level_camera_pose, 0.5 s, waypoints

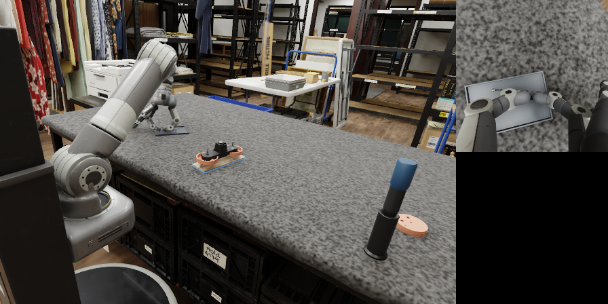R -269 417 1163, -2 92 -40, -99 -7 -12, 6, tips 0 -16 158, 30 125 157, 0 13 160, -30 124 157. Base. Camera 427, 3 40 92, 100 -7 0
R433604541498592460401493488006t500500500i500500500m500500500r500500500 B500500500

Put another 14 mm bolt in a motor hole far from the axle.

R433604541498592460401493489000t500505500i500501500m500495500r500501499
